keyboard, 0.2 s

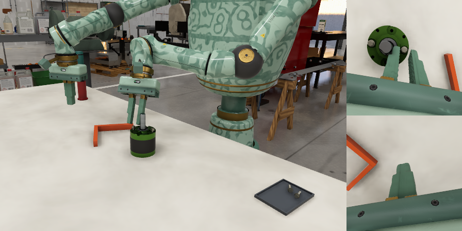R -334 265 888, 0 100 0, -96 0 26, 0. L -103 275 745, -10 90 -41, -97 0 24, 17. Base. Camera 367, 1 33 94, 100 -3 0

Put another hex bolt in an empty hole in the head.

L> z9
